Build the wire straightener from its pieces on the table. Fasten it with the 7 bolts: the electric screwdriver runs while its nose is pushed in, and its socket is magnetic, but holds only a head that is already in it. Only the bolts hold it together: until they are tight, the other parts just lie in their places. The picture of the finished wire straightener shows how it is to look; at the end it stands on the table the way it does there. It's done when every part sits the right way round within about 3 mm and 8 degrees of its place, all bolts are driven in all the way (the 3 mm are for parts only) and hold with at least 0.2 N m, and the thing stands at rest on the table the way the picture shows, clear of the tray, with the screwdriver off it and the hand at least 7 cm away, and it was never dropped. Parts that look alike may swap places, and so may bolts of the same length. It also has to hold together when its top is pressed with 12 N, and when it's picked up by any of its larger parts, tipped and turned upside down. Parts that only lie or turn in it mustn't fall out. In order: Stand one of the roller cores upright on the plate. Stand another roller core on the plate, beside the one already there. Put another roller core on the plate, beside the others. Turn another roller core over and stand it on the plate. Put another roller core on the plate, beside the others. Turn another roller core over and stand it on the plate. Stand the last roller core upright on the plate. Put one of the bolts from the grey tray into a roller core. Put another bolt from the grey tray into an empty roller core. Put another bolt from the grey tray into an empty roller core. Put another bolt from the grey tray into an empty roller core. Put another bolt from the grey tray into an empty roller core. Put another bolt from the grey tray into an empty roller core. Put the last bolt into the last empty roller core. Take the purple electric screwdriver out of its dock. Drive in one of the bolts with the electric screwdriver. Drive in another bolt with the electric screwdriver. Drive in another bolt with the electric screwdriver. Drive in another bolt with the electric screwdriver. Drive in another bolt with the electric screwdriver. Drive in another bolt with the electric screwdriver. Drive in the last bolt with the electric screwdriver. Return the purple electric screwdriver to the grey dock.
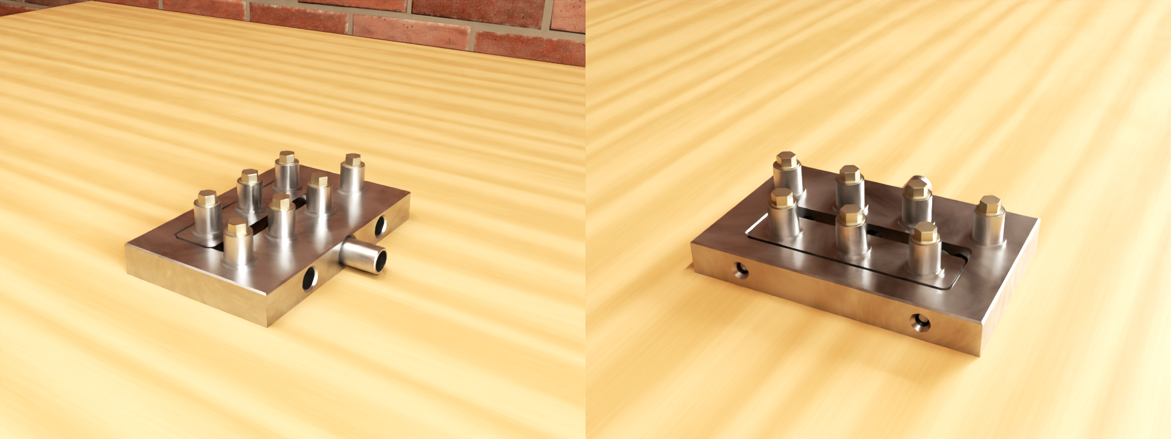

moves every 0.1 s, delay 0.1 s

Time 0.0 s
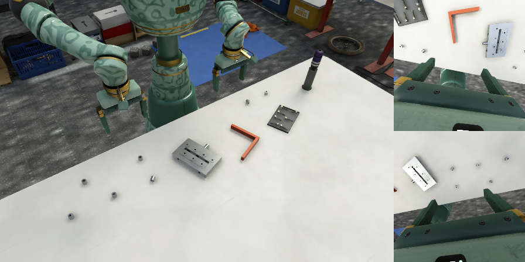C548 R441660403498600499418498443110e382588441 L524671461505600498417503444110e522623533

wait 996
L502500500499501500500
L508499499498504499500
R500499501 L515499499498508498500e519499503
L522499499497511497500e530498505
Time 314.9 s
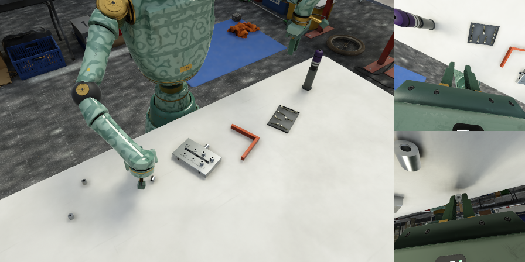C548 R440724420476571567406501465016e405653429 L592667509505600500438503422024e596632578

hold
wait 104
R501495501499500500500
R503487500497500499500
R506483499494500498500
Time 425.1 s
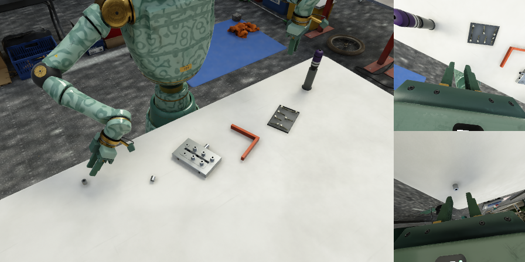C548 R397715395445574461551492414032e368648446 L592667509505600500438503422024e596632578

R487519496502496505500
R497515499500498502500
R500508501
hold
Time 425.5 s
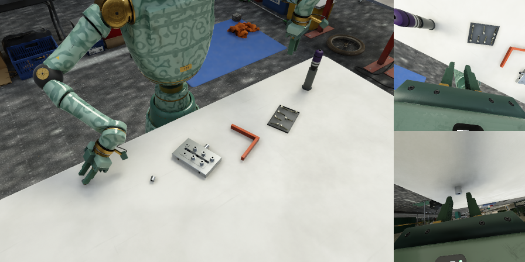C548 R391723393441570460557501418032e369650447 L592667509505600500438503422024e596632578

hold
hold
hold
hold
R500500500
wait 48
R500500500
R500503500
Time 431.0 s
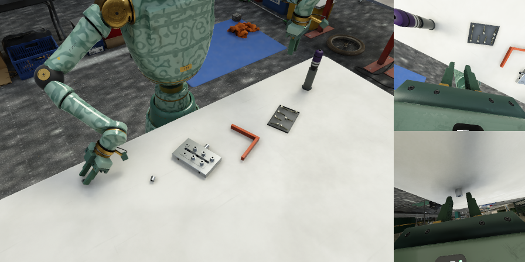C548 R391724393442570459558500418032e369651447 L592667509505600500438503422024e596632578

R500506500
R500507500
R500506500
R500504501
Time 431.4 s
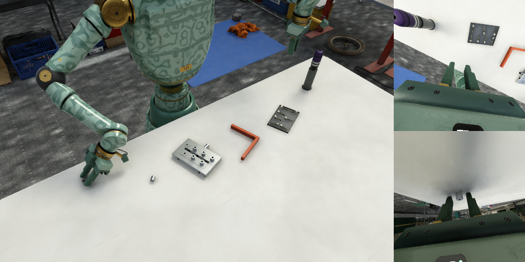C548 R391726393442570459557500418032e370652448 L592667509505600500438503422024e596632578

hold
hold
R500499500500500500468
hold
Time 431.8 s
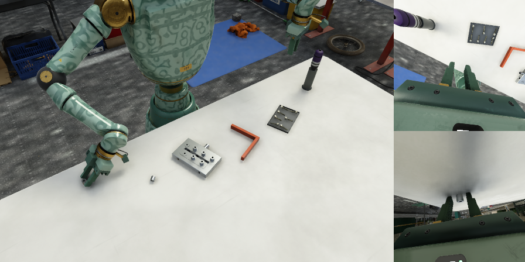C548 R391727393442570459558500418032e370653448 L592667509505600500438503422024e596632578

hold
hold
R499499500
R499496500
R500493500
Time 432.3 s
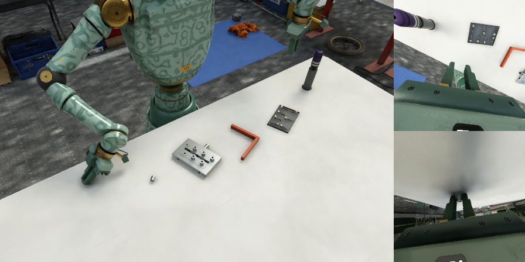C548 R391727393442570459558500418015e370653448 L592667509505600500438503422024e596632578

R500492500
R500492500
R500495500
hold
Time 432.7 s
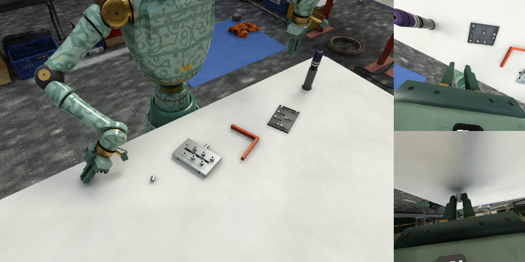C548 R391724393442570459558500418015e369651448 L592667509505600500438503422024e596632578

hold
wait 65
R501497501
R503489501502500499500
R508484502505499497500
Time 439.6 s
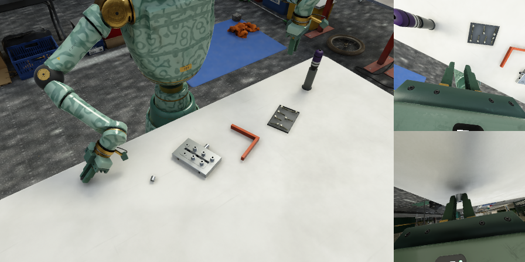C548 R391723393442570459558500418015e369651447 L592667509505600500438503422024e596632578

R516485504509498495500
R523487506513498493500
R527490506515498491500
R528493507515497490500
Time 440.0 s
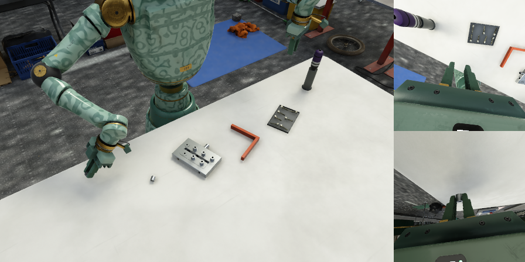C548 R398717395448579467560506420015e369647445 L592667509505600500438503422024e596632578

R528495507515497489500
R529496507516497489500
R529496506515496489500
R529496506514496489500
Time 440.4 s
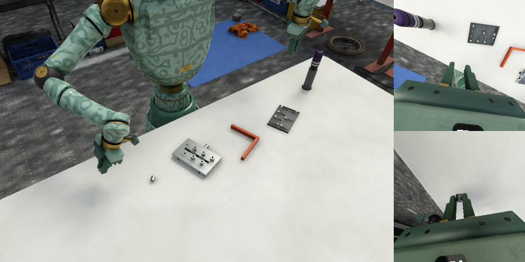C548 R410714398463592485565515426015e372648443 L592667509505600500438503422024e596632578

R528498507514496489500
R528499507514496489500
R528499506514497488500
R528499506514497488500
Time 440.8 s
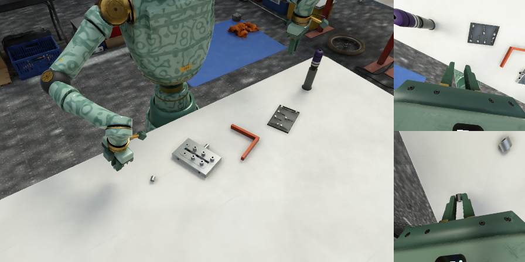C548 R423713401479598504573519434015e378651440 L592667509505600500438503422024e596632578

R528499507513496488500
R528499508513496487500
R527500508513496487500
R527501508512496487500
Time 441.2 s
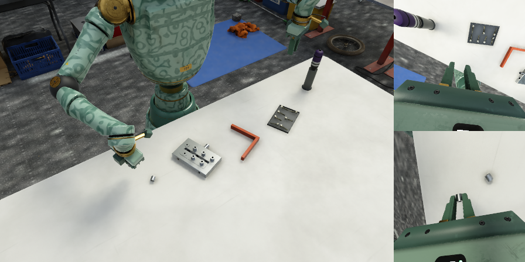C548 R436713403497597524580517442015e385654437 L592667509505600500438503422024e596632578

R528502507512497487500
R529503506512497487500
R529504506512497486500
R528505507511497486500
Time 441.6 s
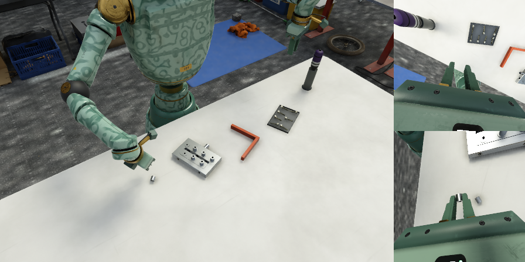C548 R448714406514589543586511449015e394658435 L592667509505600500438503422024e596632578

R528506508511497486500
R525510507510497487500
R519519504508498490500
R513523503505499493500
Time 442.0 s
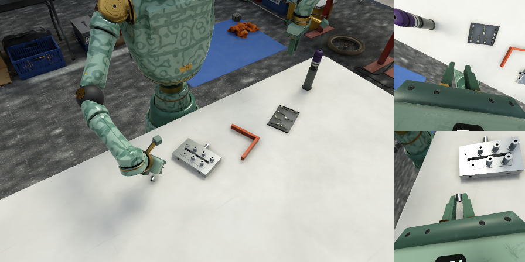C548 R460718409529576558589501455015e406662435 L592667509505600500438503422024e596632578

R506519502
R501511501
R499506500
R499504500
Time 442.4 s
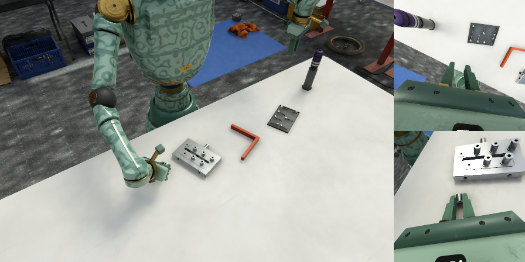C548 R464726410533571562590497456015e414665435 L592667509505600500438503422024e596632578

R500502500
R500501500500500500517
hold
hold
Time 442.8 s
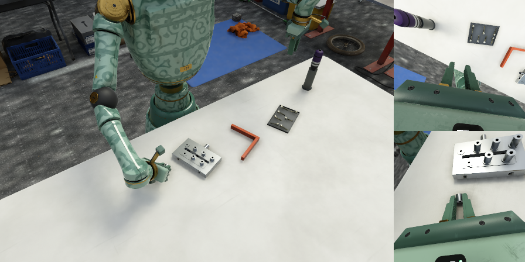C548 R464727410533571562590497456021e415665436 L592667509505600500438503422024e596632578

hold
hold
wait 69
R500498500498500501500
R500497500494500503500
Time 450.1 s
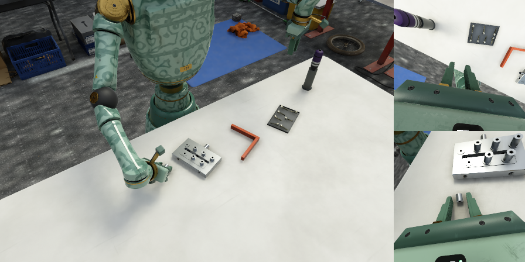C548 R464727410533571562590497456032e415665435 L592667509505600500438503422024e596632578

R500497501491500505500e484505507
R499497501488500506500
R500498500485500507500
R500499501485500507500
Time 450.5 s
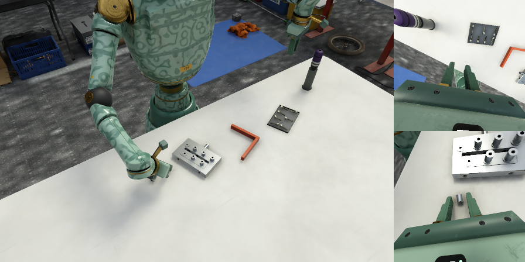C548 R464726410527581552590498456032e408667438 L592667509505600500438503422024e596632578

R500499501485500507500
R499499500484500508500
R500500500484500508500
R500500500485500507500
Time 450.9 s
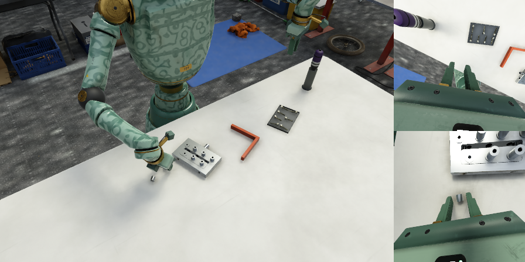C548 R464726410517594530590498457032e402667440 L592667509505600500438503422024e596632578

R500500501485500507500
R500500501485500508500
R500499500484500508500
R500499500484500508500
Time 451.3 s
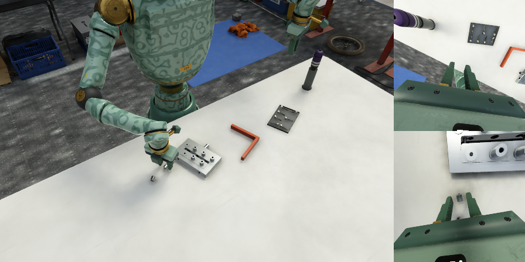C548 R464726410505600508590498457032e400668441 L592667509505600500438503422024e596632578

R499500501485500508500
R500500501485500507500
R500500500484500508500
R500500500484500508500e508509507
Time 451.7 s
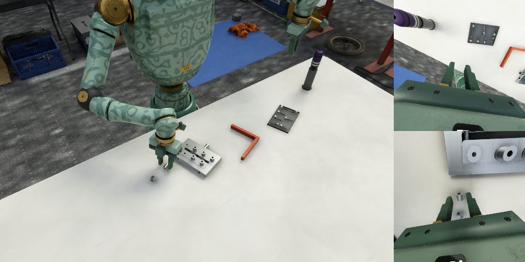C548 R464726410494598484590499457032e400669442 L592667509505600500438503422024e596632578

R500500500485500508500
R500500501485500508500
R500500500484500508500
R500500501484500508500
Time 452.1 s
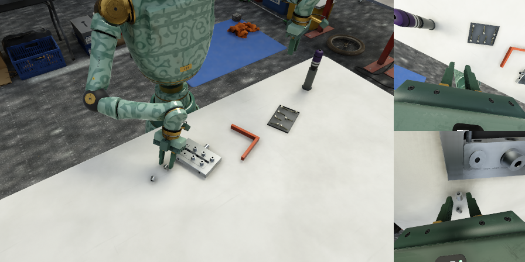C548 R464726410482590461590500457032e404673445 L592667509505600500438503422024e596632578

R500500501485500507500
R500500500486500507500
R499500500489500506500
R499499501492500504500
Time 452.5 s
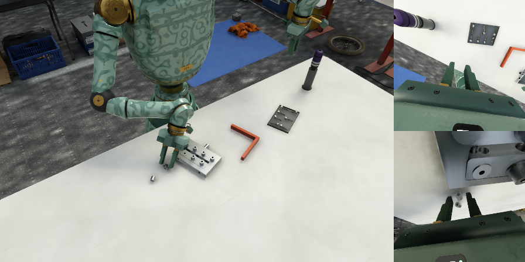C548 R464726410472576442590500457032e409677448 L592667509505600500438503422024e596632578

R500499501495499502500
hold
hold
hold
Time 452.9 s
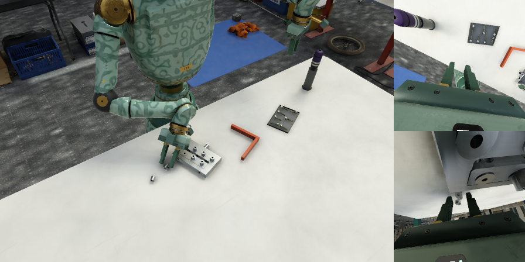C548 R464726410470570436591500458032e410678450 L592667509505600500438503422024e596632578

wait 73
R500501500
R499503500
R499505499500501500500
hold
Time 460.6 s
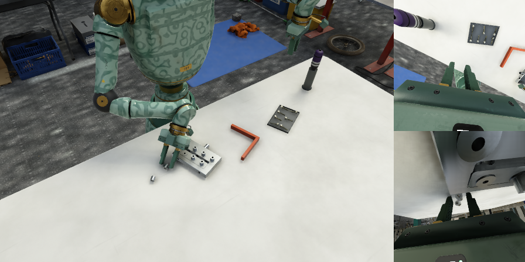C548 R464727410470570436591500458032e410678450 L592667509505600500438503422024e596632578

R500500500500500500500
R500499501500500500468
hold
R500500500
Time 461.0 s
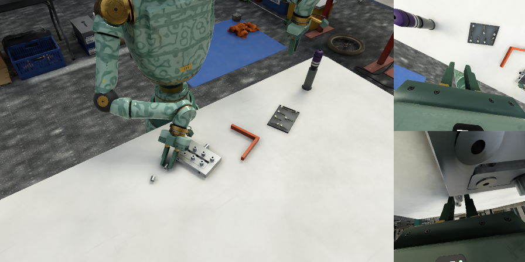C548 R464727410469570436590500457016e411678450 L592667509505600500438503422024e596632578

hold
hold
R500497500
R500494500
R499492500
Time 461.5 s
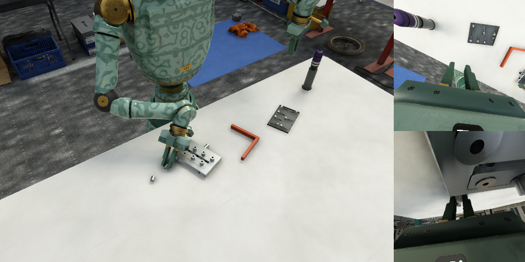C548 R464727409469570436590500457015e411678450 L592667509505600500438503422024e596632578

R499491500
R500494500
hold
hold
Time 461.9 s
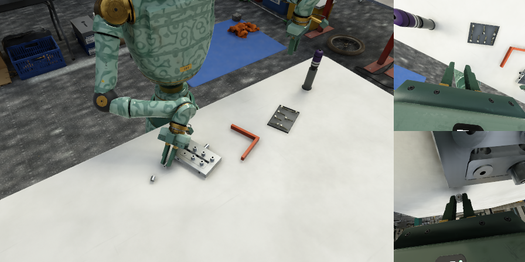C548 R464724409469571436590500457015e410678450 L592667509505600500438503422024e596632578

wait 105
R499499500
R500494501501500499500
R502487502504500498500
R504485503509500496500
